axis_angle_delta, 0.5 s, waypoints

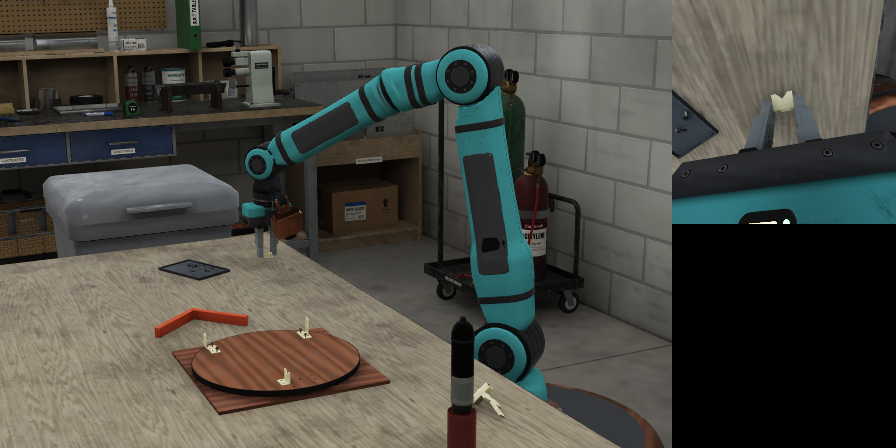R 433 -484 30, 1 -7 -100, -100 -6 -1, 24. Camera 1220 1724 644, -39 -89 -23, -91 41 -2

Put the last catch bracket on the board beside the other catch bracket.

position: 4.2 8.8 2.7; rotation: 0.03 0.01 -1.00 13.6; gripper: 0.0
